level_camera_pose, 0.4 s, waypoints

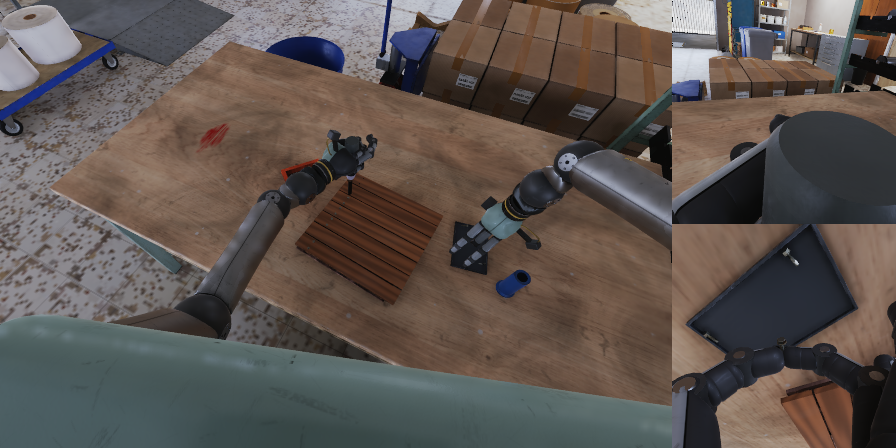R 379 706 378, -14 99 4, -74 -8 -67, 0, tips 0 -8 129, 23 82 143, 0 5 130, -23 81 144. L 88 549 590, 74 -4 68, 67 -3 -74, 0, tips 0 -1 138, 23 31 53, 0 17 78, -23 34 48. Base. Camera 768, 0 86 52, 100 0 0
R595676345486599504426492433000t500500500i500500500m500500500r500500500 L522637398574496568567497426000t500500500i500500500m500500500r500500500 B500500500

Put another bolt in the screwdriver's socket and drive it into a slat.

R586672347464591521407467485000t500503498m500495498r500501499 L529628393574496568568497426000t500485493i498459467m502473440r502454471
